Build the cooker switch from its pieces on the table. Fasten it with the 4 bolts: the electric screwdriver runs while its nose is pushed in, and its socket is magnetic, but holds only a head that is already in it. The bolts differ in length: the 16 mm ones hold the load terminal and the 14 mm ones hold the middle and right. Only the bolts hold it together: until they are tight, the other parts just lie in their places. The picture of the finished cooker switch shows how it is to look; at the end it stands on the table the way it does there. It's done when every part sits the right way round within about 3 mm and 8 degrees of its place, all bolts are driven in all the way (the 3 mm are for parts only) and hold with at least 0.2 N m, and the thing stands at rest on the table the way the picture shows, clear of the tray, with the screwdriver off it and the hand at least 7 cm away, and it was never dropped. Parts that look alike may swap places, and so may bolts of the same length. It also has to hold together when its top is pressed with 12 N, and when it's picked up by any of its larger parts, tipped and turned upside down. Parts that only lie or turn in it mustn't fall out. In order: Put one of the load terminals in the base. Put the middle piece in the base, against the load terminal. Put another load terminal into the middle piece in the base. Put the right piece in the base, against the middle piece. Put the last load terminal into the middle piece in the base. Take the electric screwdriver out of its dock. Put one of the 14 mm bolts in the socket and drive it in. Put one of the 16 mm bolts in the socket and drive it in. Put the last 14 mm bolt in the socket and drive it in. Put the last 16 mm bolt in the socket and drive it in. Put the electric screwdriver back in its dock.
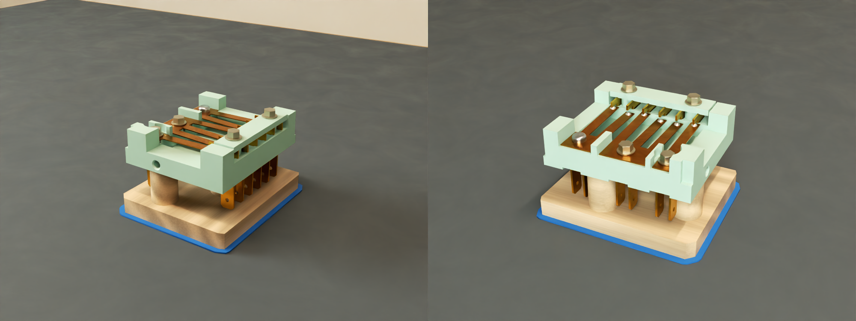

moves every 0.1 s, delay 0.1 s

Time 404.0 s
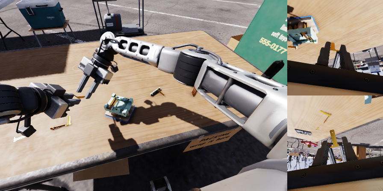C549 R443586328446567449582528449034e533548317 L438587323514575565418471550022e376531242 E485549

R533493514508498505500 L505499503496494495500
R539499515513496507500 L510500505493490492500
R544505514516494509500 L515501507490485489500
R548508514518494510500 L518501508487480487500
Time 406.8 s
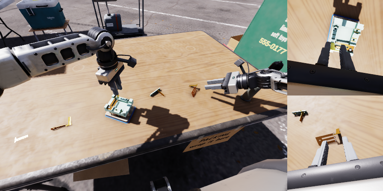C549 R582609364432557546556501583034e621543276 L473596340508600497466500406022e420536288 E485549

R497504503
hold
hold
hold
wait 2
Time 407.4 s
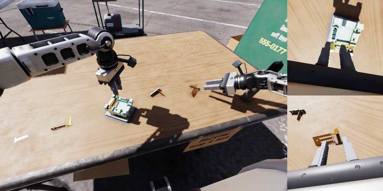C549 R581611365432557546555499583034e620546277 L473595340508600497466500406022e420536288 E485549

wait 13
L500500500499500501500
L500501501
L501502501
L500504500
L499504500
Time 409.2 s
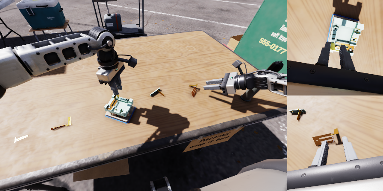C549 R581611365432557546555500583034e620546277 L474596340507600496466499406022e421536289 E485549

L499503501
hold
L500501500
hold
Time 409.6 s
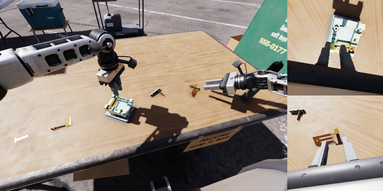C549 R581611365432557546555500583034e620546277 L473597340507600496466499406022e421537289 E485549

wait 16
L499502500
L499504500
L499505500
hold
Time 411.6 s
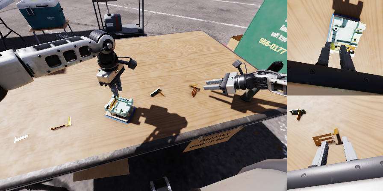C549 R581611365432557546555499583034e620546277 L473598340507600496466499406022e421537289 E485549

hold
hold
hold
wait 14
L500503500
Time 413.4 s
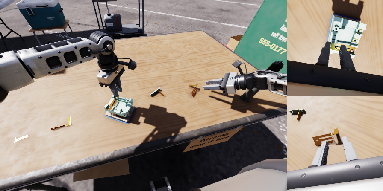C549 R581611365432557546555500583034e620546277 L473599340507600496466499406022e421538289 E485549

L500506500
L500511500
L500513500
L500515500
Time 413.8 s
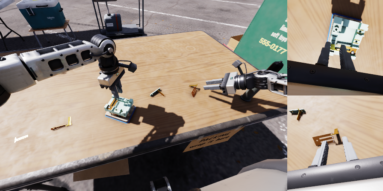C549 R581611365432557546555499583034e620546277 L473602340507600496466499406022e422539289 E485549

L500515500
L500512500
L500508500
hold
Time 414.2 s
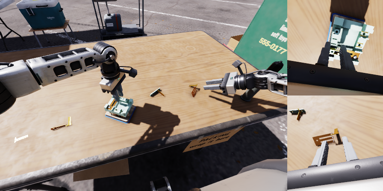C549 R581611365432557546555500583034e620546277 L473607340507600496466499406022e422542288 E485549

hold
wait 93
L500501500500500500515
R497502501 L500501500500500500508
R494505504
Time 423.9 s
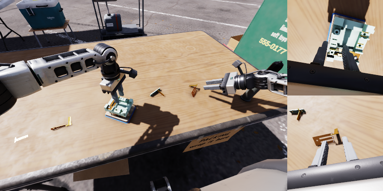C549 R581611365432557546555499583034e620546277 L473608340507600496466499406035e423542288 E485549

R489509507
R487512509501500501500 L500499500
R487512509 L500494500
R489510507 L500489500
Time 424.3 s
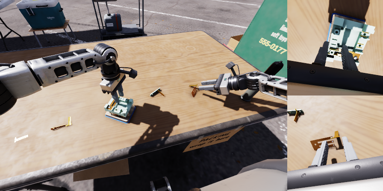C549 R577615369431556546555500583034e618550279 L473608340507600496466499406030e423542288 E485549

R492506505 L500481500
R496503503 L499475500
R498501501 L499476500
R499501500 L500484500
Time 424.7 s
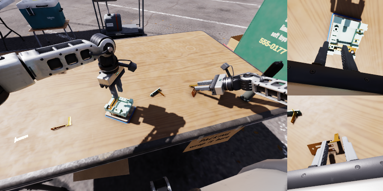C549 R574617370431556546555499583034e616554281 L473599340507600496466499406030e421539289 E485549

L500491500
L500497500
hold
R500500500500500500494
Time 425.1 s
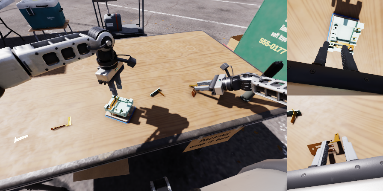C549 R573617371431556546555499583034e615554281 L473596340507600496466499406030e421536289 E485549

hold
R500500500500500500494
hold
R500500500500500500494
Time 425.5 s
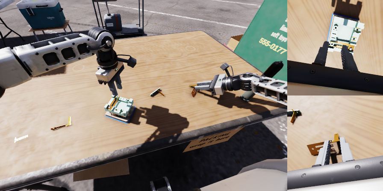C549 R574617371431556546555499583023e615554281 L473596340507600496466499406030e421536289 E485549

hold
R500500500500500500494
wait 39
L500500500500500500494
R499498498 L497500498500499500500
R497494497 L492501496500497501500
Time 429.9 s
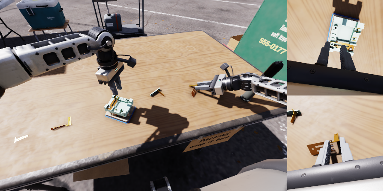C549 R573617370431556546555499583023e615554281 L473596340507600496466499406024e421536289 E485549

R495488493 L482502492500495501500
R493483489 L471502488500493501500
R488480486500500499500 L462504485499491501500
R481479485499499497500 L457505483499489501503
